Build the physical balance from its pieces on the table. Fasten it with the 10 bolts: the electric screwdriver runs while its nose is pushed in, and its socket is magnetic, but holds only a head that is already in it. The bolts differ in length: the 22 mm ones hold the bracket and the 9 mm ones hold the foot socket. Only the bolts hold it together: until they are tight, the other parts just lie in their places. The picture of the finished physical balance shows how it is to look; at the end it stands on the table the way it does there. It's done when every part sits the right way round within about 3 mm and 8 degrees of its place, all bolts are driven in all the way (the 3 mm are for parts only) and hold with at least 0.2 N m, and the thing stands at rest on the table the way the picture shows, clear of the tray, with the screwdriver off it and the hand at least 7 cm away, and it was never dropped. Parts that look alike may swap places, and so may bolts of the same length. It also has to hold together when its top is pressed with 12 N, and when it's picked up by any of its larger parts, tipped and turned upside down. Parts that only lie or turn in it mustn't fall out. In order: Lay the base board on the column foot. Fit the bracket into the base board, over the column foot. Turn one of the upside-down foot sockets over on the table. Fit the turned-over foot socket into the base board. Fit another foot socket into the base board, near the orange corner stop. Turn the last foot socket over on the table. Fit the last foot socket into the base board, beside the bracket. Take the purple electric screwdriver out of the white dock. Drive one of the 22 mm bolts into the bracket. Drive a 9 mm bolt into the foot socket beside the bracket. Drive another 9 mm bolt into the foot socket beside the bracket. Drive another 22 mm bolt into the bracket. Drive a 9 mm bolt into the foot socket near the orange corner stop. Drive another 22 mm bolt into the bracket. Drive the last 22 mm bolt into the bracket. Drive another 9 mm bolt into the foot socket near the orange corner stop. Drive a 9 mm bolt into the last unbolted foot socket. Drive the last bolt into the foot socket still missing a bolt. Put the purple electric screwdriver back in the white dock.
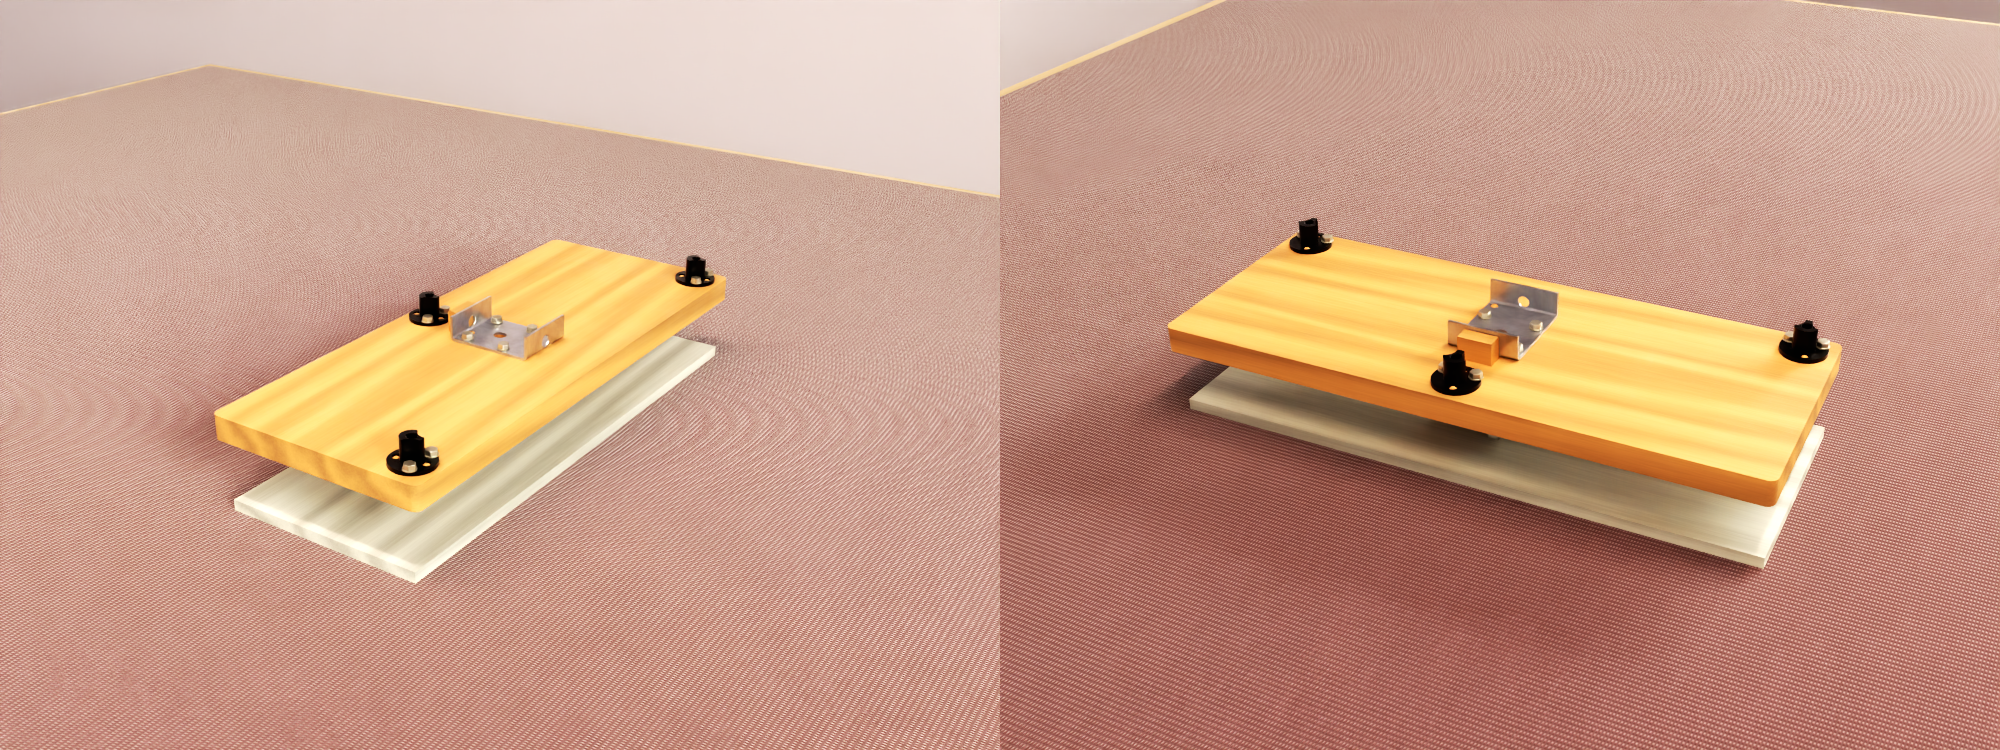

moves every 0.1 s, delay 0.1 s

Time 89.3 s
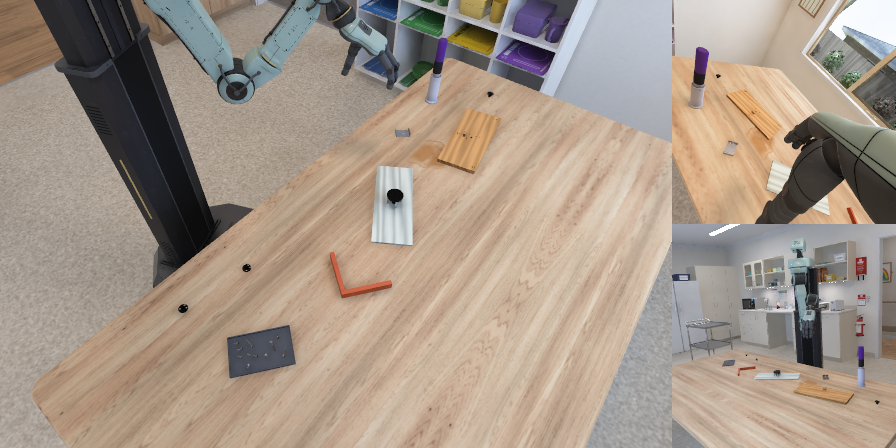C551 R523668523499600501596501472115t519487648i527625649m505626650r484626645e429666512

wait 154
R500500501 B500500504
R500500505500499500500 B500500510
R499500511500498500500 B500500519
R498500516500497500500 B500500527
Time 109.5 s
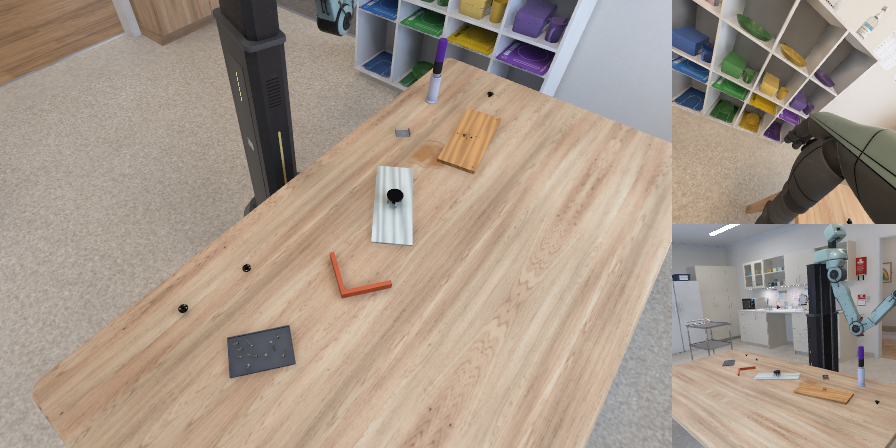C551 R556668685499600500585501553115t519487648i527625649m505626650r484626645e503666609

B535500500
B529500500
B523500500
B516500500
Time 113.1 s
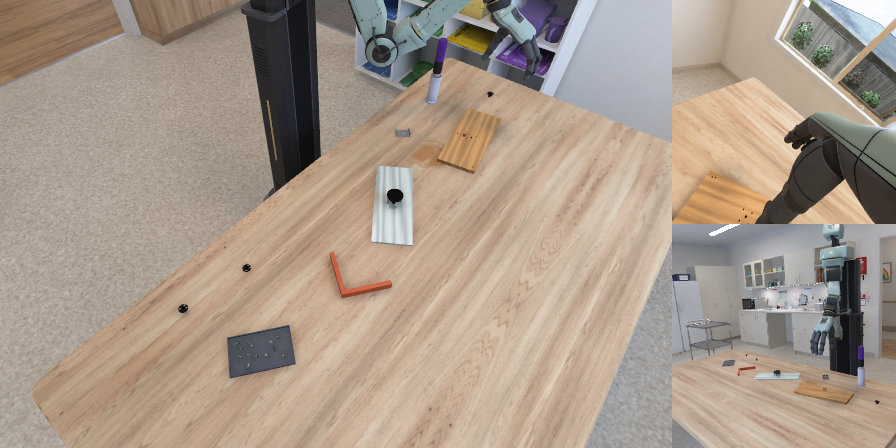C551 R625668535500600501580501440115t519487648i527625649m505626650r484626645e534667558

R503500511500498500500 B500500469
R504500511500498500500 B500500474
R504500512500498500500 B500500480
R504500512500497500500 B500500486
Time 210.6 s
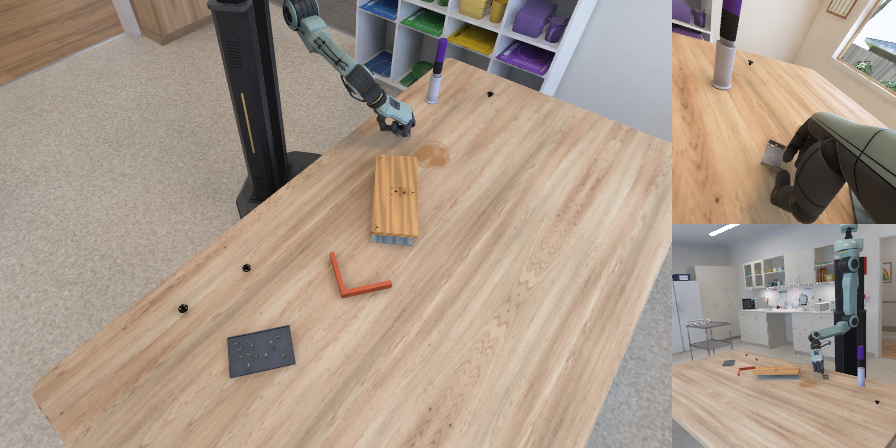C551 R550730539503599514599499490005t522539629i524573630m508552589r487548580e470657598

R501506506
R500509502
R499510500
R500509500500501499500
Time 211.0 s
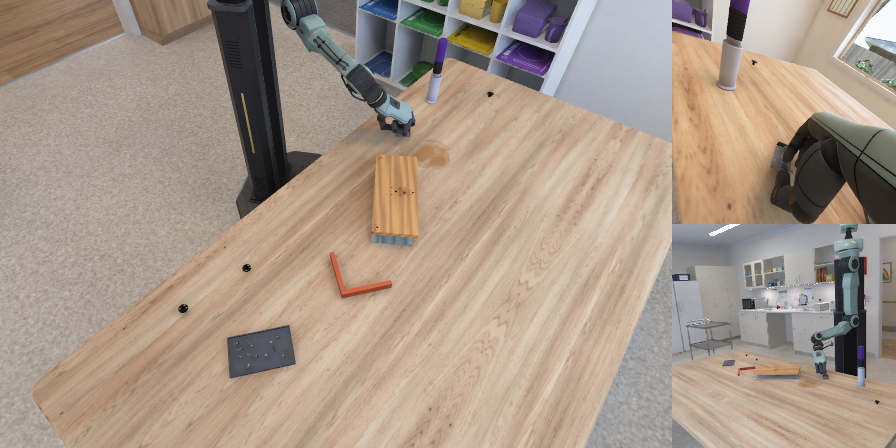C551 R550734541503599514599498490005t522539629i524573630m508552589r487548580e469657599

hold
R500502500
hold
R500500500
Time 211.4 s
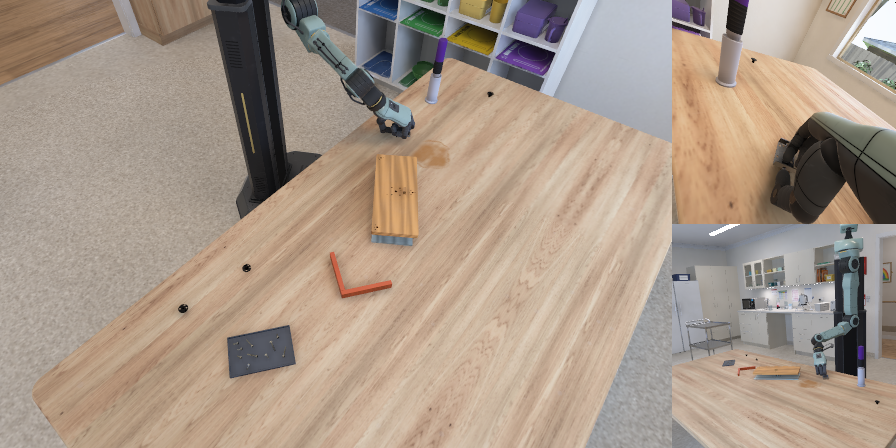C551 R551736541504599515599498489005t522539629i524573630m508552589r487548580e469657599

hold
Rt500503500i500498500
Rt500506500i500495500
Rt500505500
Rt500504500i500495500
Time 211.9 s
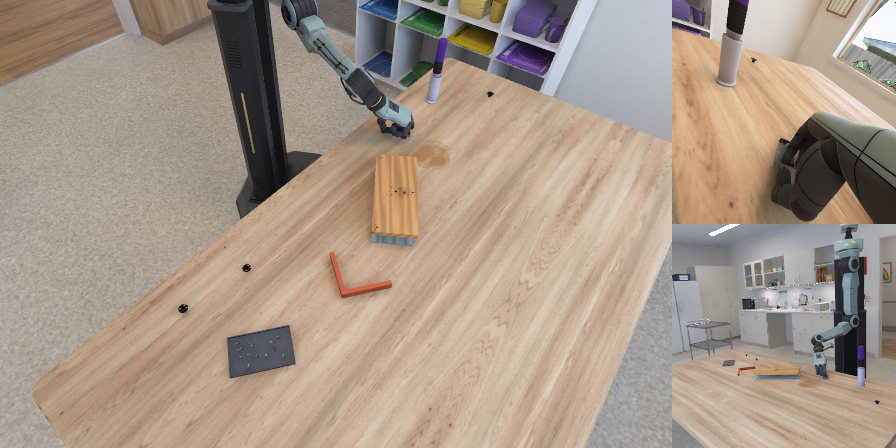C551 R551736541504599514599498489000t522543629i524569630m508552589r487548580e469657599

Rt500503500i500495500
Rt500503500i500495500
Rt500503500i500495500
Rt500504500i500497500
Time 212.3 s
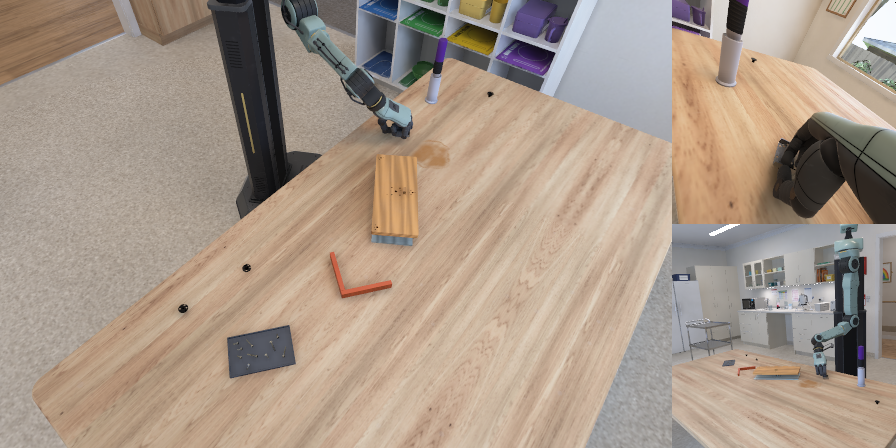C551 R551736541504599514599498489000t522547629i525564631m508552589r487548580e469657599

Rt500500499i500499499
Rt501502498i501497498m500500499r500500498
Rt501504497i501495497m500500496r500500496
Rt501505497i501495497
Ri501495497m500500496r500500496
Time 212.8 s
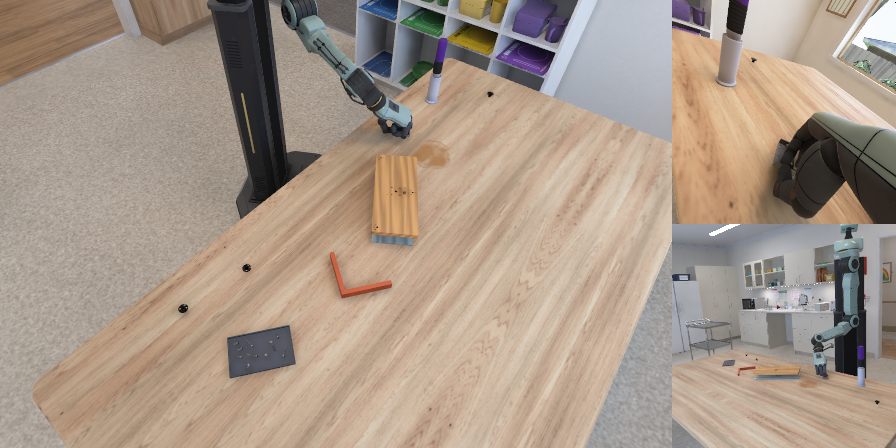C551 R551736541504599514599498489000t522547628i525563630m508553587r487548577e469657599

Rt501505498m500500496r500500497
Rm500500496r500500497
R500498500m500500496r500501497
R500494500m500500496r500501497
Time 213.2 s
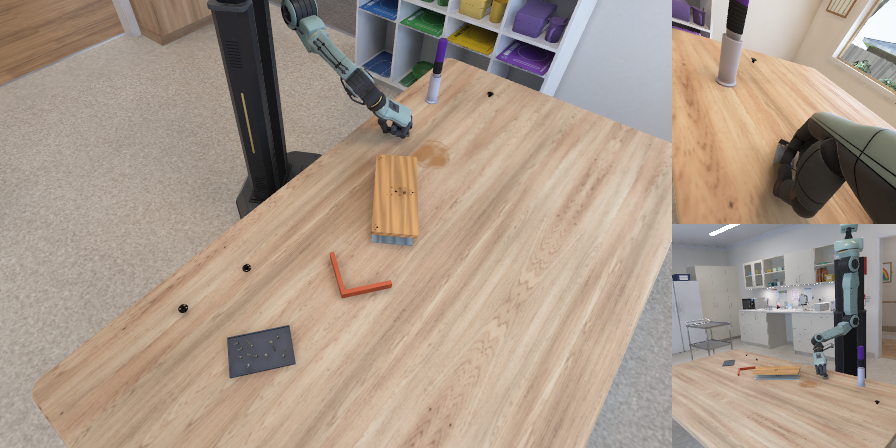C551 R551735541504599514599498489000t523547628i525563630m508553582r487548573e469657599

R500490500r500501497
R500488500m500500497r500501497
R500489500m500501497
R501493500r500501498
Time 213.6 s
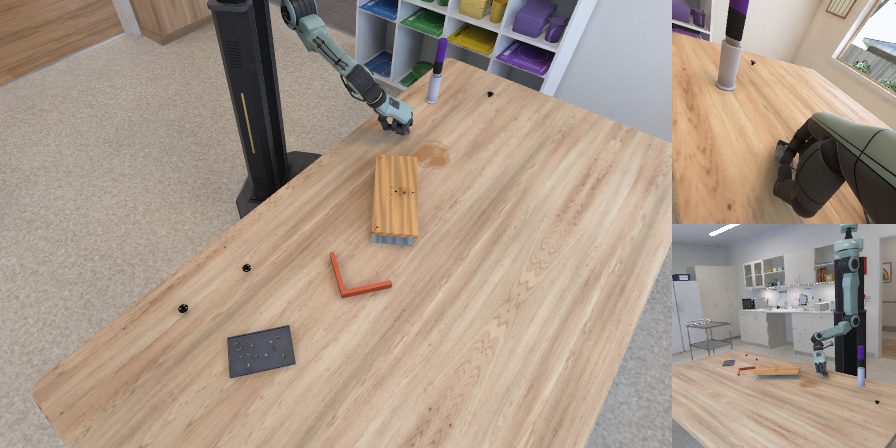C551 R551731541504599514599498489000t523547628i525563630m508553578r487550569e469657600

Rr500502498
R500500500
hold
hold
hold
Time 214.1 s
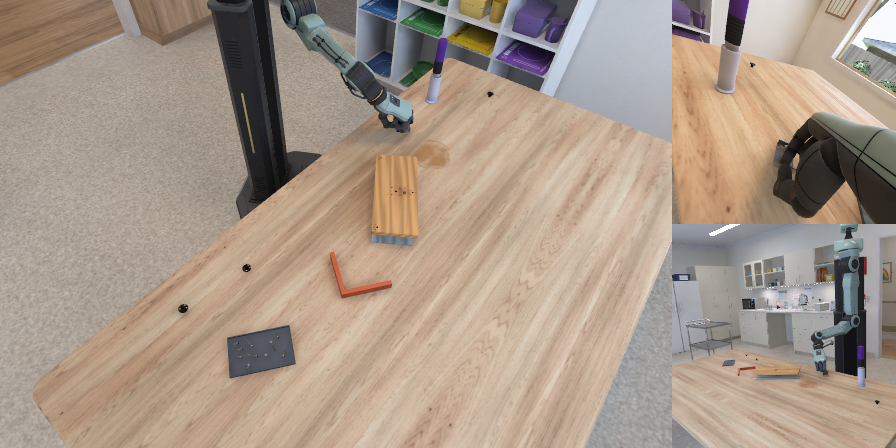C551 R551730541504599514599498489000t522547628i525563630m508554576r487552567e469657600

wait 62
R499497497
R497492488
R496487478500501500500
R495484471
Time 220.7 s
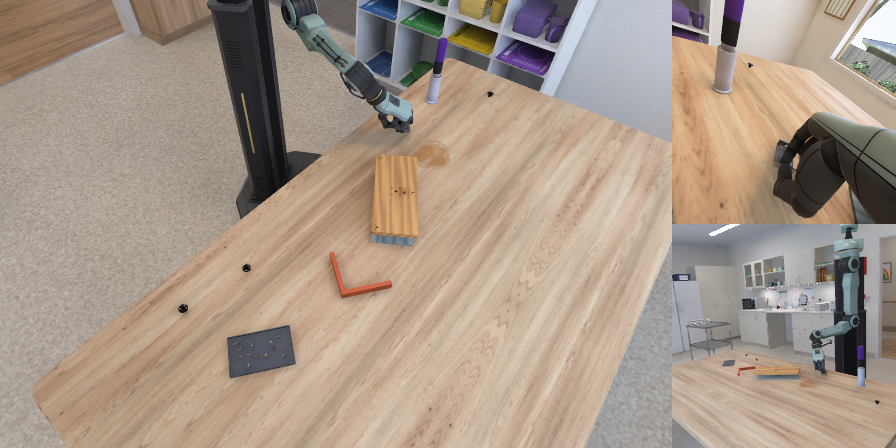C551 R550727536504599514599497488000t523547628i525563630m508554576r487552567e470657597

R494483465500502500500
R493482461500502499500
R492480459500502499500
R491480458500502500500
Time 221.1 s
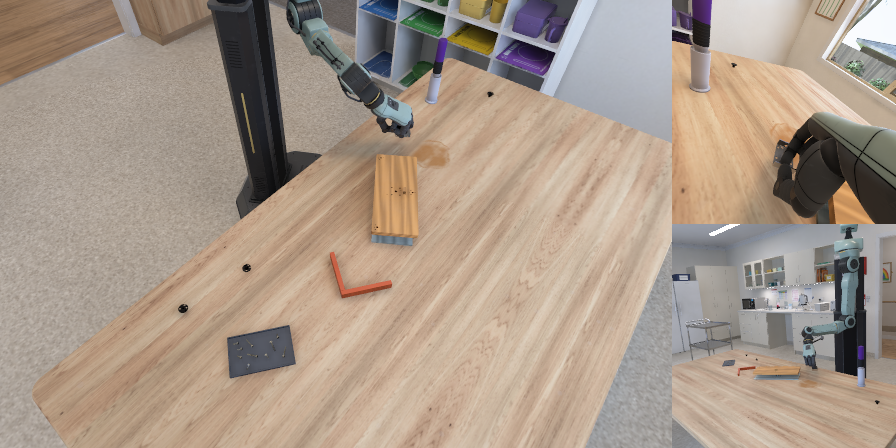C551 R547719519506599514599496486000t523547628i525563630m508554576r487552567e475657588

R490480457500502500500
R490480457500502500500
R491482457500502500500
R490489455500502500500
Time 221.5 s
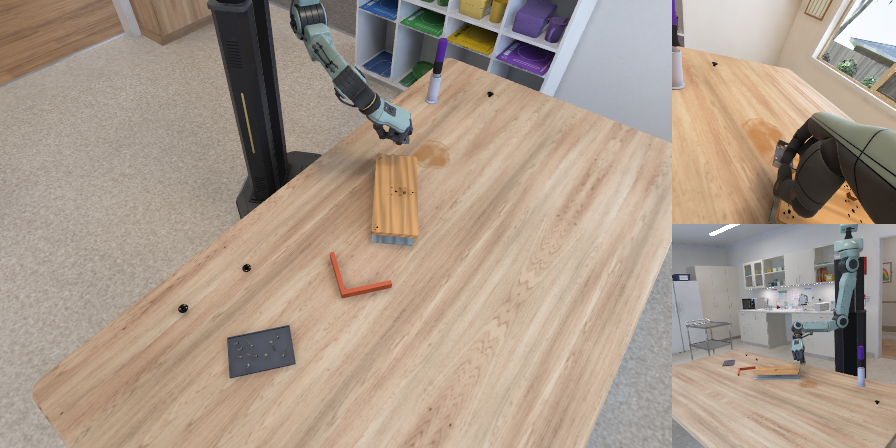C551 R543710500508599515598495483000t523547628i525563630m508554576r487552567e479655573

R490494454499502500500
R490495454499503500500
R490495453
R490494453500502499500
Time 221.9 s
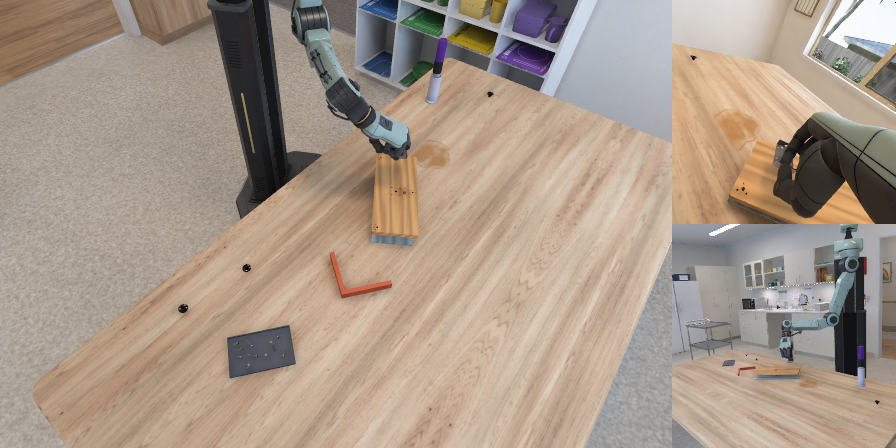C551 R539708479509599514598495479000t523547628i525563630m508554576r487552567e481648556

R491494455499503499500
R490495456
R490496461499502500500
R492496467
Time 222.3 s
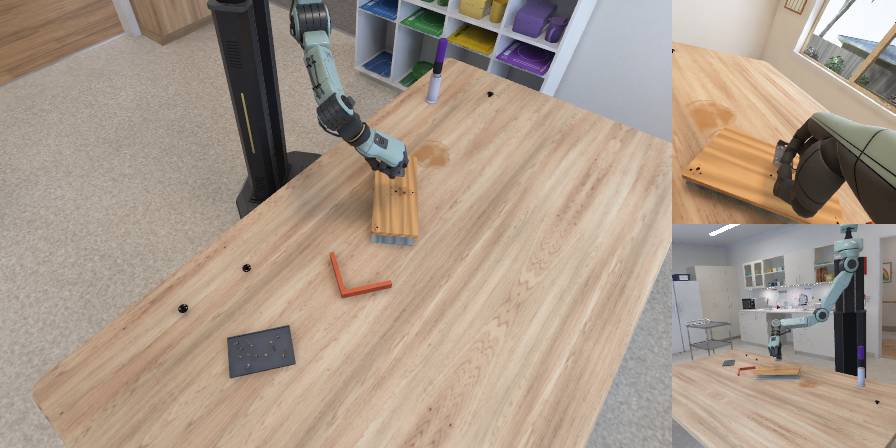C551 R535706460510598514597493476000t523547628i525563630m508554576r487552567e482638538

R495498477499502500500
R498498489
R500499498
hold
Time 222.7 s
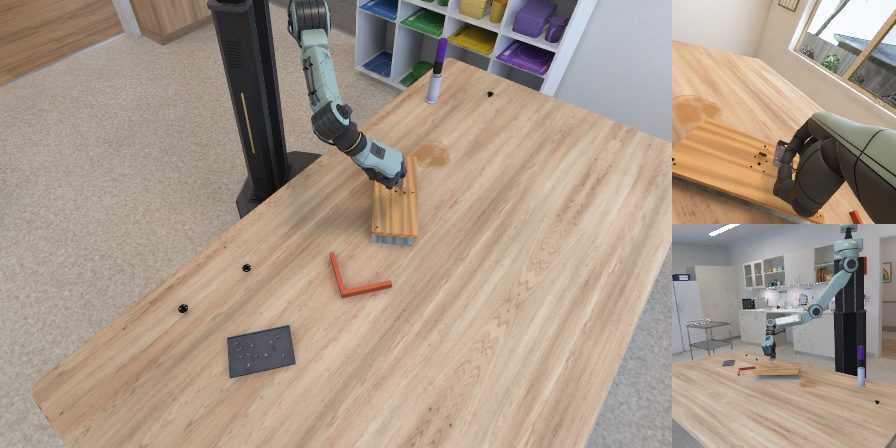C551 R533706453511599513596493475000t523547628i525563630m508554576r487552567e482634532

hold
hold
hold
hold
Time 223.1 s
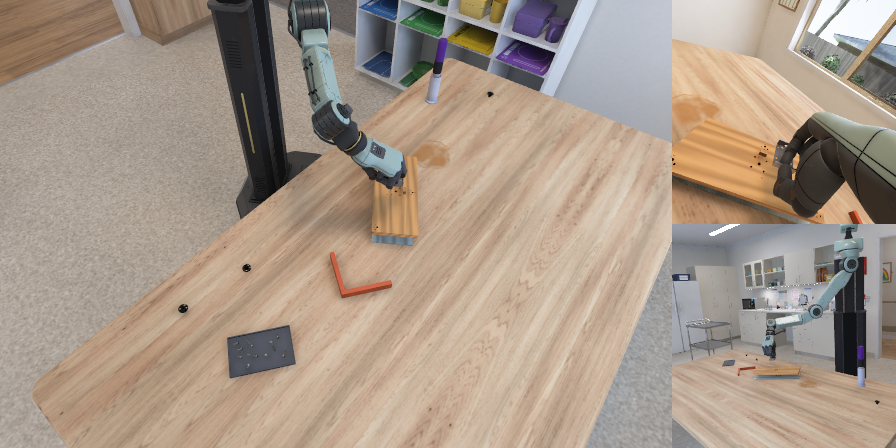C551 R533706453511599513596493475000t523547628i525563630m508554576r487552567e482634532

R500501500
R500506500e500506499
R500514500e500515499
R500521501e500522500
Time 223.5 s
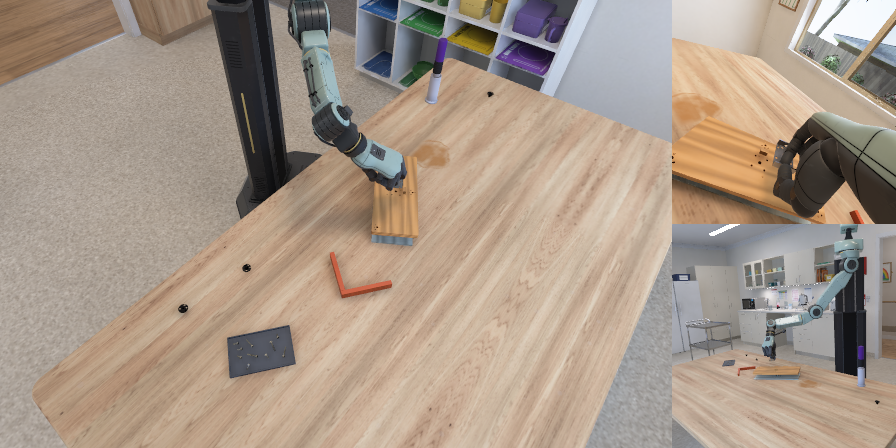C551 R533709453511599513596493475000t523547628i525563630m508554576r487552567e482637532

R500521500e500523500
R500517500e500519500
R500509500
hold
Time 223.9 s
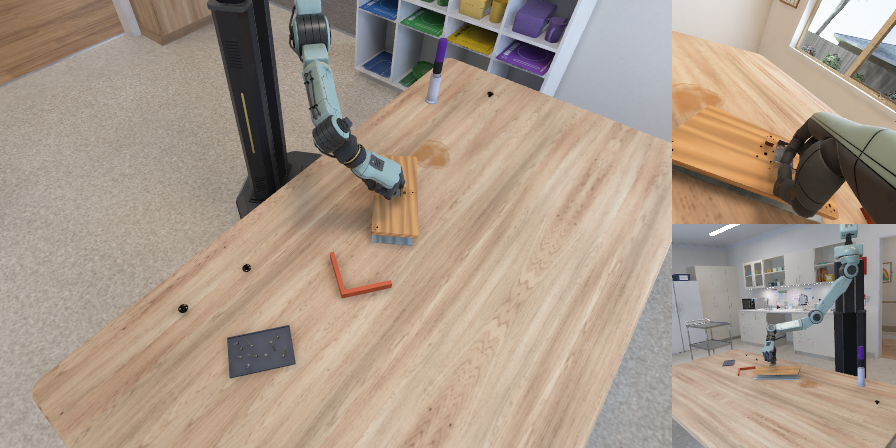C551 R533716453511599513596493475000t523547628i525563630m508554576r487552567e482644532

hold
hold
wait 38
R500500501
R502502508500500499500
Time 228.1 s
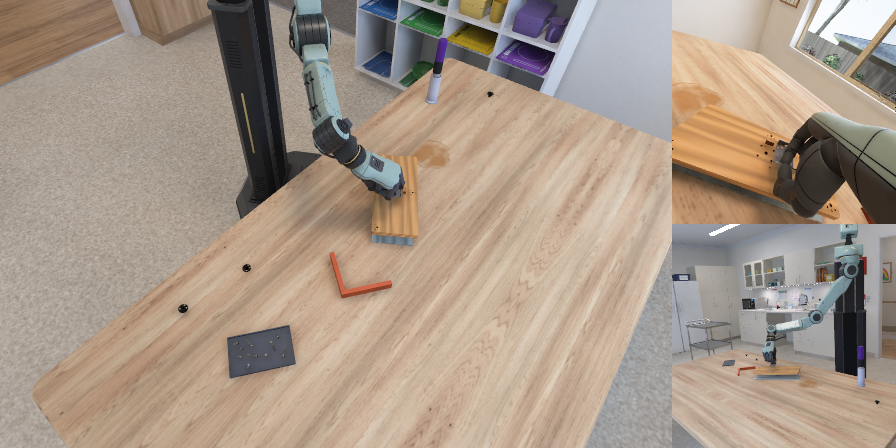C551 R533716453511599513596493475000t523547628i525563630m508554576r487552567e482644532

R504504516
R504505517500500499500
R503505514
R502507508
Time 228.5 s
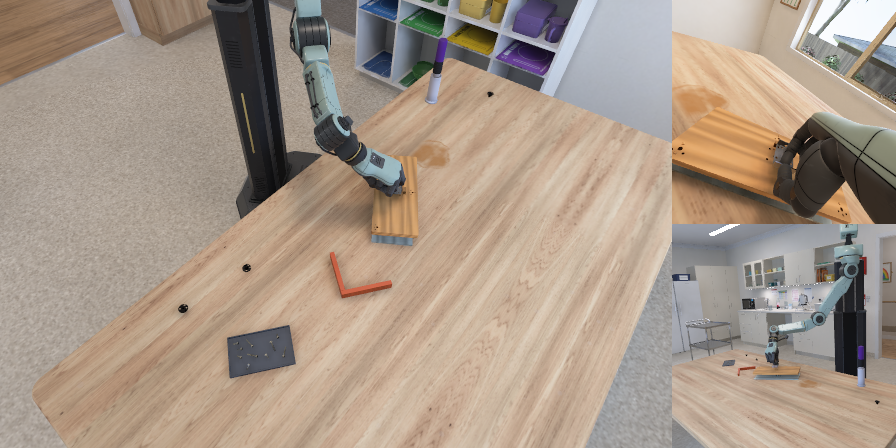C551 R535718459512598513596492475000t523547628i525563630m508554576r487552567e482649539

R501508502
R502507499
R503505499
hold
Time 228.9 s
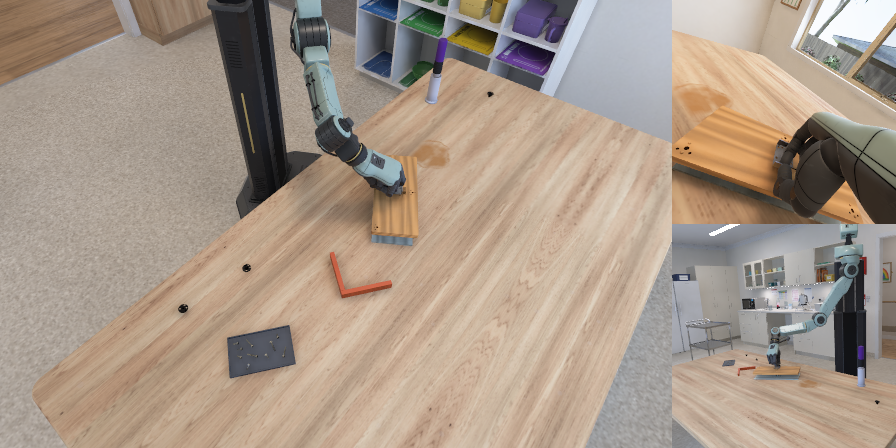C551 R536721461512598513596492474000t523547628i525563630m508554576r487552567e482649538

hold
hold
hold
Rt502505498
hold
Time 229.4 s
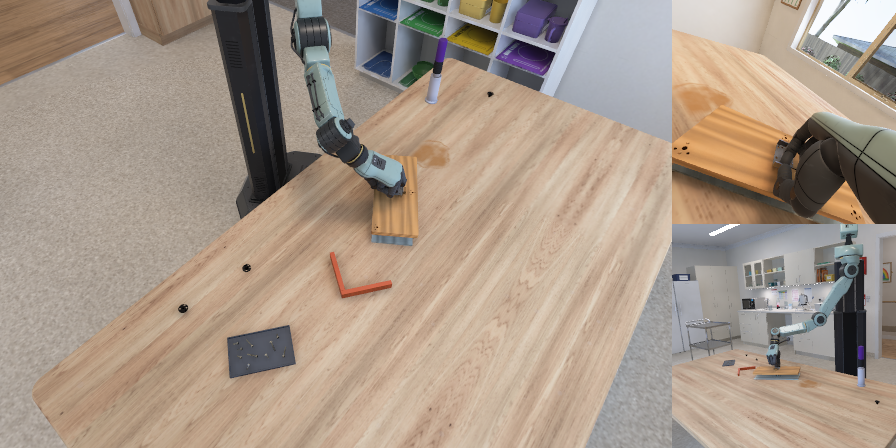C551 R536722460512598513596492475000t523547628i525563630m508554576r487552567e482649538

R500502501e500506501
R500505501
R500505500e500507501
hold
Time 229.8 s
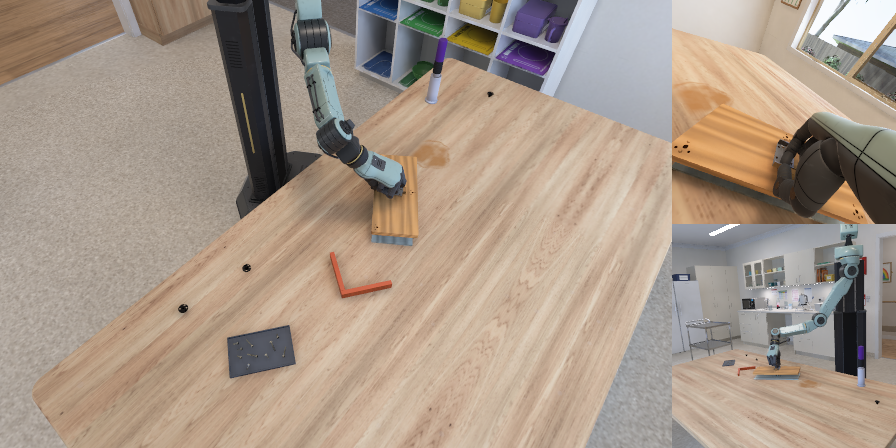C551 R536723461512598513596491474000t523548628i525563630m508554576r487552567e482651538

Rt501504498
hold
hold
hold
hold
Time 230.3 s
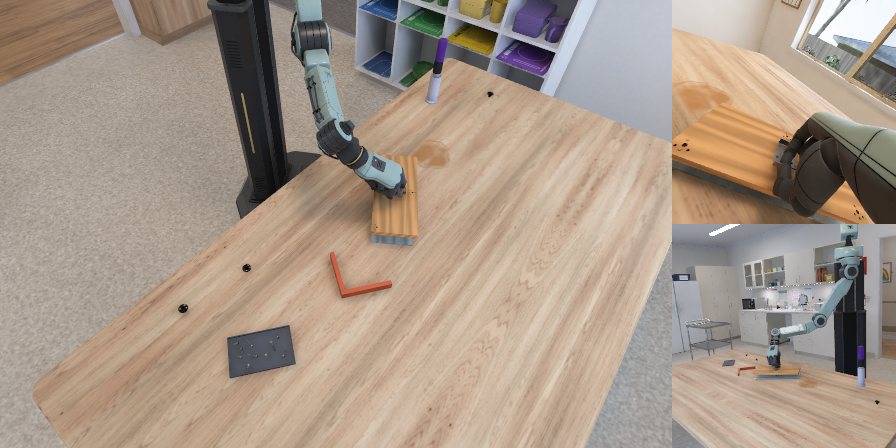C551 R536723460512598513596492475000t523548628i525563630m508554576r487552567e482651538

R501501500500501499500
hold
R501501500t500505498
R501501499
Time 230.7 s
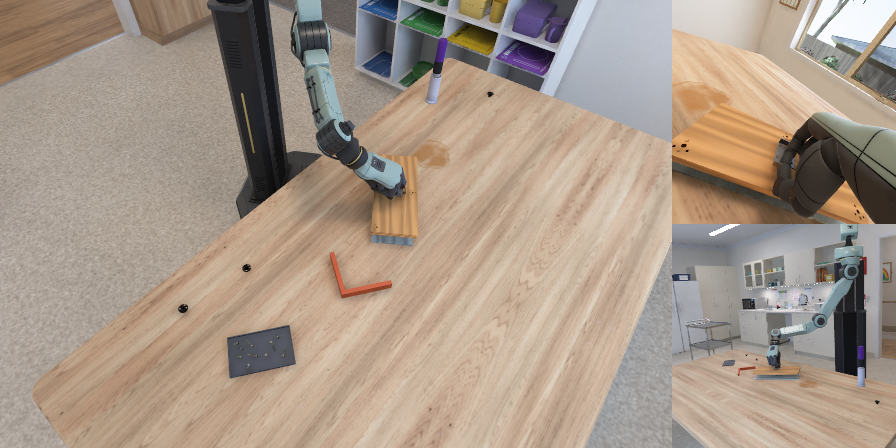C551 R536723460513598513596491474000t523547628i526563630m508554576r487552567e482651539

hold
R501501498t500505497
R501501499500499500500
R501501501500498500500
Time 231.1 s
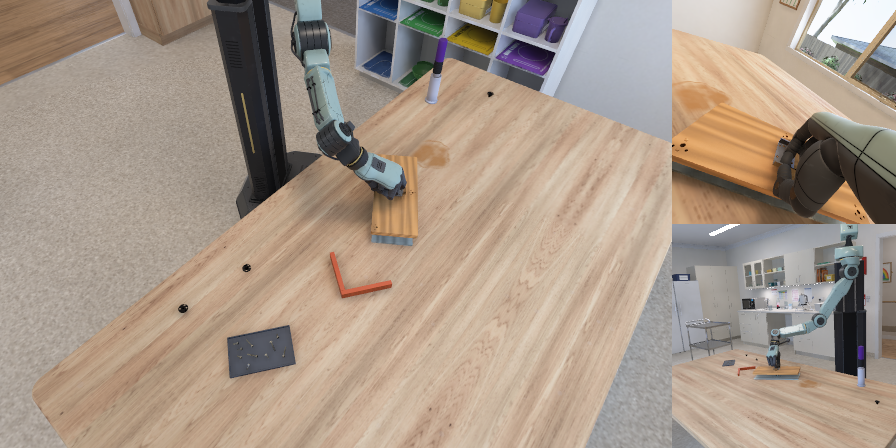C551 R536724460513598513596491474000t523547628i526562630m508554576r487552567e482651538

R501500503
R501500503500502500500
R501500502500503500500
R500500501500503500500
